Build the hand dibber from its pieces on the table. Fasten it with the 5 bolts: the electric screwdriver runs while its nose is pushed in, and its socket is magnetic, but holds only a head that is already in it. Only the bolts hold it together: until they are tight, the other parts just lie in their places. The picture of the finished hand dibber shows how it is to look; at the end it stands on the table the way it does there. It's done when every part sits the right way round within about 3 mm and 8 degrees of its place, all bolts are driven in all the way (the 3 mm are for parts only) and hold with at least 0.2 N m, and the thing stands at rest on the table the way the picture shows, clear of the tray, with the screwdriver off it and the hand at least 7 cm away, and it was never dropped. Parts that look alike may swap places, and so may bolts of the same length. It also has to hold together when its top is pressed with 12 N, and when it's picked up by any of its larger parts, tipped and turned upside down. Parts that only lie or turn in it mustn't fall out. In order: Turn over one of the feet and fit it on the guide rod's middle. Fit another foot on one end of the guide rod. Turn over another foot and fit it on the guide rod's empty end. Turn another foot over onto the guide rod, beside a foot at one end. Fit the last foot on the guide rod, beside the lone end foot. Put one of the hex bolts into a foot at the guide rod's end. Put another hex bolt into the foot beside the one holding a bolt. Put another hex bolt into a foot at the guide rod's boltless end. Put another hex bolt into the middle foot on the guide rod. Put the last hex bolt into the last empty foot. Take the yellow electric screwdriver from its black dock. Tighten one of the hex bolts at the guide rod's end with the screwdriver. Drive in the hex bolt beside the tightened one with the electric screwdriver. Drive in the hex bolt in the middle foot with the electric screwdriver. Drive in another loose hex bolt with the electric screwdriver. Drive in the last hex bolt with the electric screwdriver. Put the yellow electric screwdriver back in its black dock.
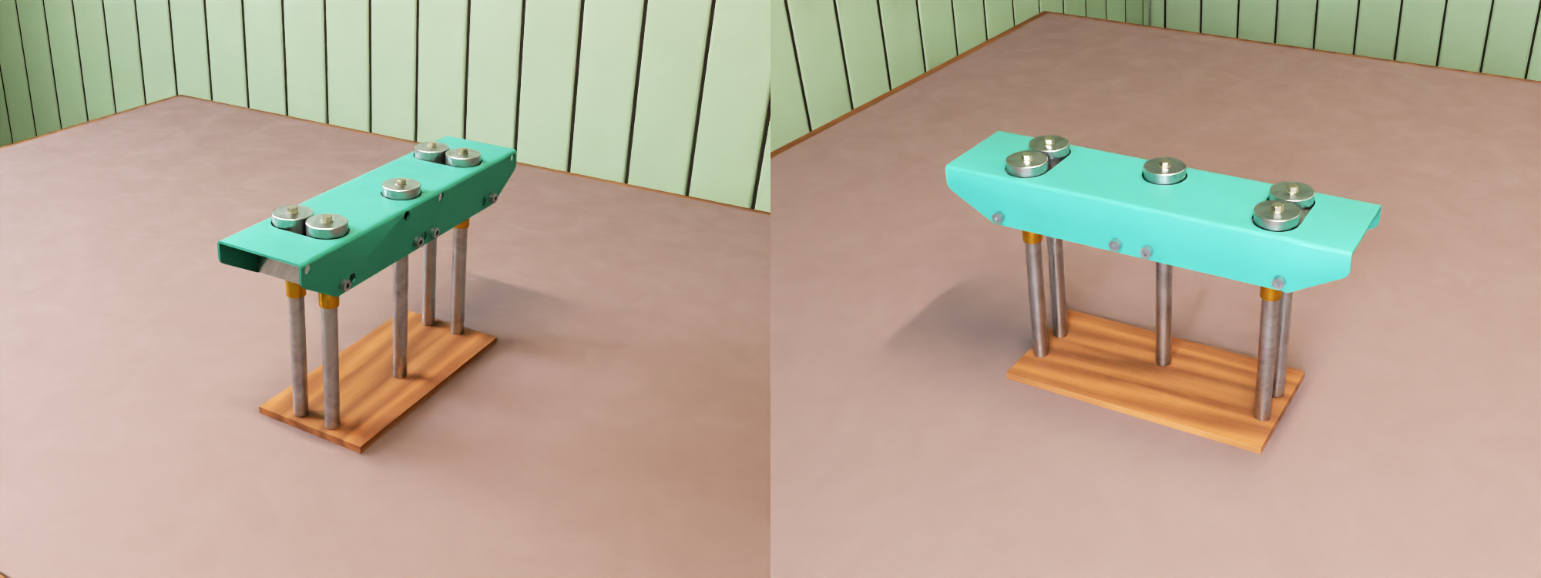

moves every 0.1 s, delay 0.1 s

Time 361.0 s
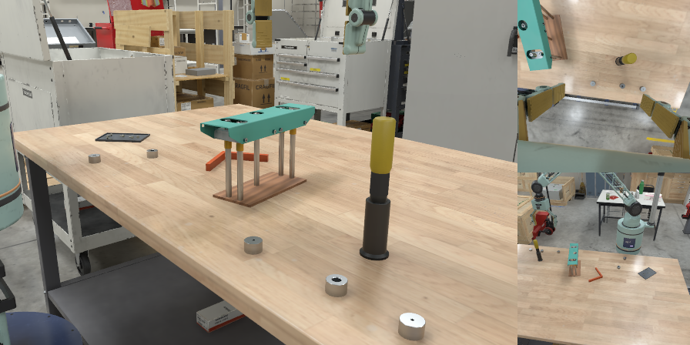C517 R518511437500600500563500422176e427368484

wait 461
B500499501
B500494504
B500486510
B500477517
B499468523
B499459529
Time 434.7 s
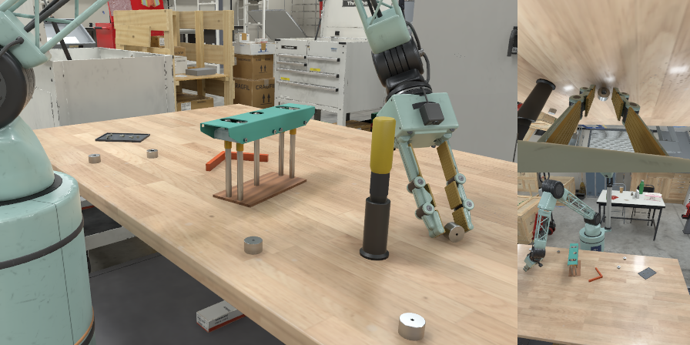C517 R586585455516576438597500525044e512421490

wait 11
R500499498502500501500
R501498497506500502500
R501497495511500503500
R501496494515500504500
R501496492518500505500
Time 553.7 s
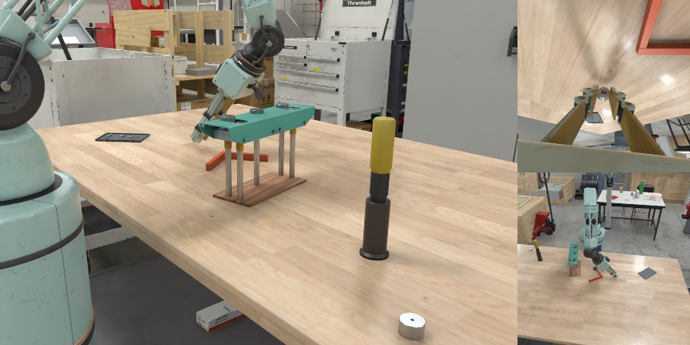C517 R463579607444579524460499408030e470411541

R502508501501500502500
R501506500
R501504500
R500503500
hold
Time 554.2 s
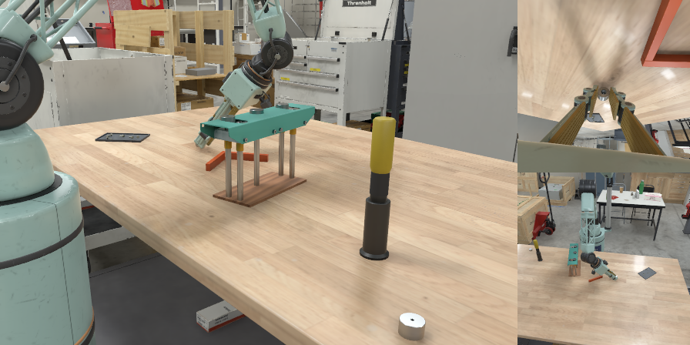C517 R465583607441576526460500408030e475416542

R500500500
hold
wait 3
R500501500
hold
R500502500
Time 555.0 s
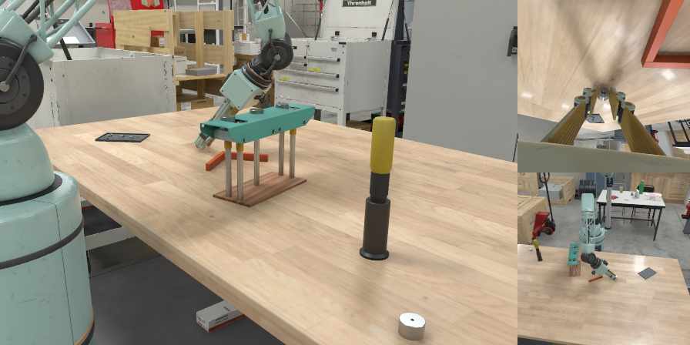C517 R465584607441577526460500408030e475416543

hold
R500502500
hold
R500502500
R500502500
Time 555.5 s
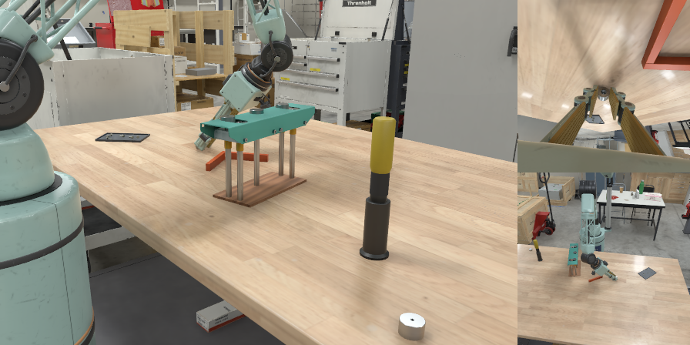C517 R465585607441577526460500408030e475417543

R500500500
hold
hold
hold
hold
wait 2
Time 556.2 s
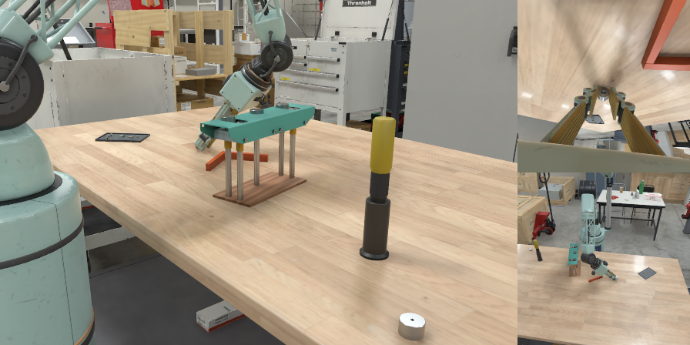C517 R465585607441577526460500408030e475417543

R500500500500500500515
R500500500500500500514
hold
hold
hold
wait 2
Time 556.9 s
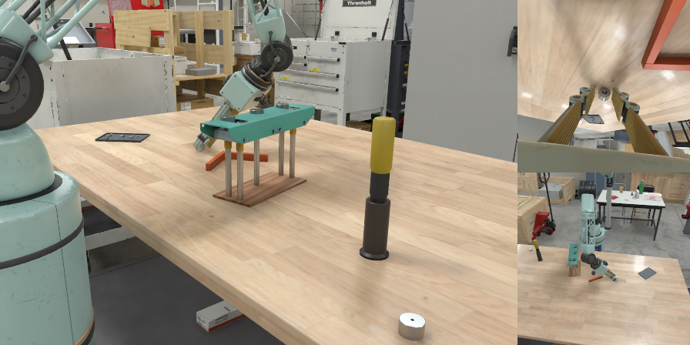C517 R465585607441577526460500408044e475417543

hold
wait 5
R499499500499500498500
R498498501498500495500
R496497502496500491500
R495497502494500487500
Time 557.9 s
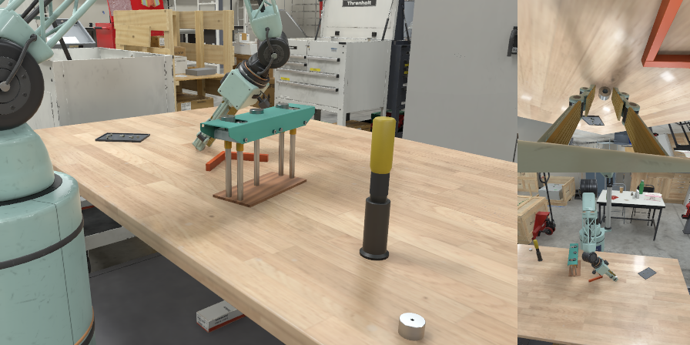C517 R464584608444580524460500408044e473416543

R493497502493500483500
R493497502492500481500
R493497503492500480500
R493498503492500480500
R493498503492499481500
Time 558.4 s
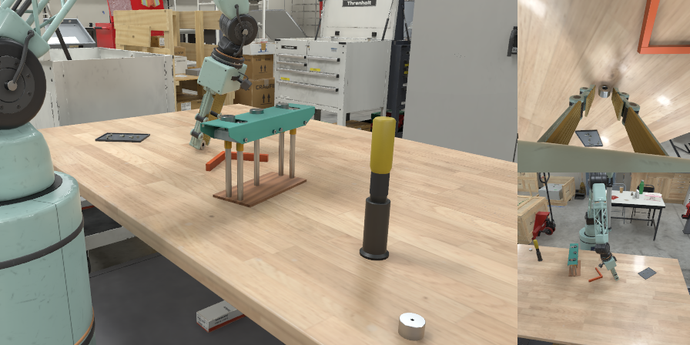C517 R461583609470594513460500408044e454405544

R493499503492499481500
R493500503492500482500
R493500503492500482500
R494501503492500482500
R494500503492500482500
